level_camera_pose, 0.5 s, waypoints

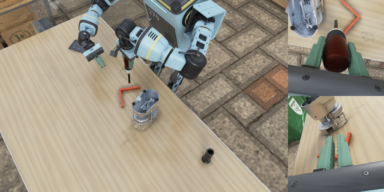R -238 1138 980, 57 26 -78, -82 22 -53, 7. L -73 936 818, 0 100 0, -59 0 81, 37. Base. Camera 1327, 0 83 56, 100 0 0
R441785495557526422418522447007 L482734454500600500441500581037 B500500500

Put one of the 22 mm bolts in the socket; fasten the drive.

R424795519548559435416553487008 L502737439500600500441500581027
